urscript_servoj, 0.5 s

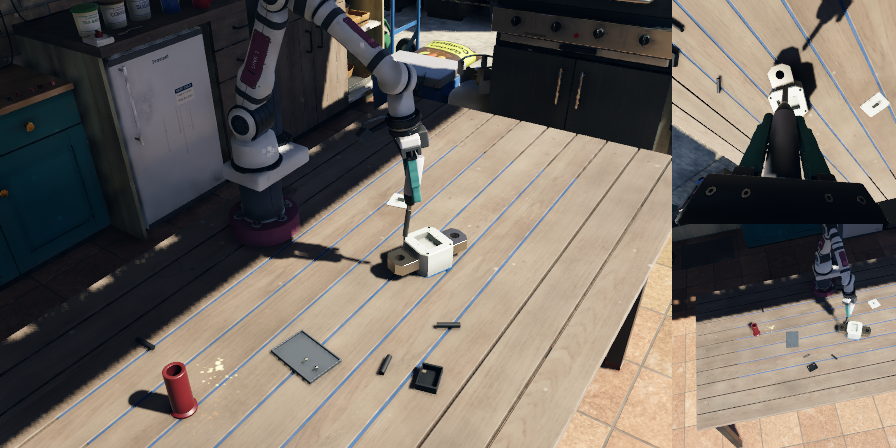R joints -8 15 111 -10 54 -54, 381 64 193, 13 7 -99, -70 71 -4, 33. Camera 943 -900 860, -52 65 -56, 80 60 -4
servoj([-0.1337, 0.2613, 1.9322, -0.1751, 0.9421, -0.9401])
rq_move(151)

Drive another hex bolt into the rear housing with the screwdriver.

servoj([-0.1681, 0.2590, 1.9870, -0.0021, 0.7952, -0.8854])
rq_move(255)
